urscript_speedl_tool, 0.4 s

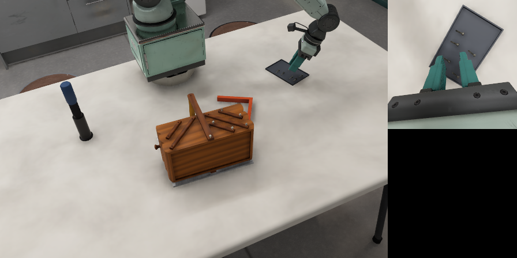R 321 866 1191, -40 91 8, 21 1 98, 28. Camera 920, -5 70 71, 100 8 0

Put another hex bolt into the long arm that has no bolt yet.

speedl(in_tool([0.070, 0.047, 0.023, 0.58, 0.64, -0.91]), a=5)
rq_move(180)
